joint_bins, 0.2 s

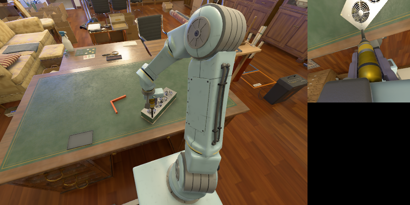R joints 21 24 35 124 -33 46 23, 450 50 986, -3 0 -100, -11 -99 1, 33. Torso joints 540. Base. Camera 14 161 1524, 62 -20 -76, -30 -95 0

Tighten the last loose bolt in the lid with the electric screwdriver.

128 128 128 128 128 128 128 1 128 128 128 128
